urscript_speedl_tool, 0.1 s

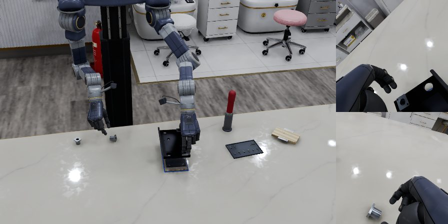R -263 1090 1427, 35 94 -6, -17 0 -99, 22, tips 15 21 124, 15 73 126, 6 43 74, -10 40 66, -21 39 59. L 93 1021 1237, 1 100 4, -11 -3 99, 42, tips 15 -18 124, 24 -75 125, 6 -75 125, -10 -40 66, -21 -40 60. Base. Camera 1149, 1 57 82, 100 -2 0

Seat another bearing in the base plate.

speedl(in_tool([0.000, 0.000, 0.000, 0.00, 0.00, 0.00]), a=5) # right
rq_move(195) # right
set_thumb([0.000, 0.000, 0.000]) # right
set_index([0.000, 0.000, 0.000]) # right
set_middle([0.000, 0.000, 0.000]) # right
set_ring([0.000, 0.000, 0.000]) # right
set_little([0.000, 0.000, 0.000]) # right
speedl(in_tool([0.000, 0.000, 0.000, 0.00, 0.00, 0.00]), a=5) # left
rq_move(144) # left
set_thumb([0.000, 0.000, 0.000]) # left
set_index([0.000, 0.000, 0.000]) # left
set_middle([0.000, 0.000, 0.000]) # left
set_ring([0.000, 0.000, 0.000]) # left
set_little([0.000, 0.000, 0.000]) # left
set_base([0.000, 0.000, 0.00])
